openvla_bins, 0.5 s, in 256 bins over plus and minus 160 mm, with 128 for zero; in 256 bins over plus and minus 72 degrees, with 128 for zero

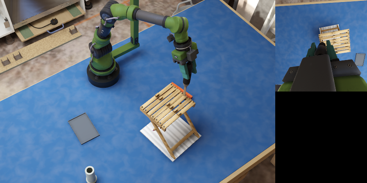R 206 -74 1552, 26 77 58, -73 55 -41, 33. Camera 1605, 0 -59 -81

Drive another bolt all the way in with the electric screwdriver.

129 129 130 128 128 128 1
